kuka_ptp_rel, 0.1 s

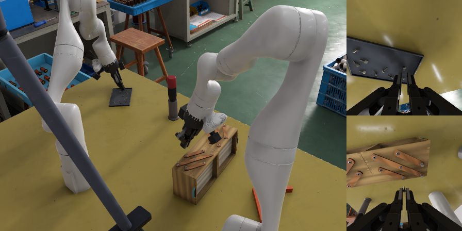R joints 18 24 -38 110 0 39 37, 302 42 192, -6 32 -95, -100 0 6, 6. L joints -37 52 11 81 -33 49 99, 542 668 39, 24 -15 -96, 53 85 0, 11. Camera -348 -544 945, 57 56 -60, 68 -73 -4

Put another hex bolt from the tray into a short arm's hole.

R: GRIP(3.3)
L: PTP_REL {A1 -0.05, A2 0.18, A3 -0.04, A4 -0.11, A5 -0.03, A6 -0.07, A7 0.05}
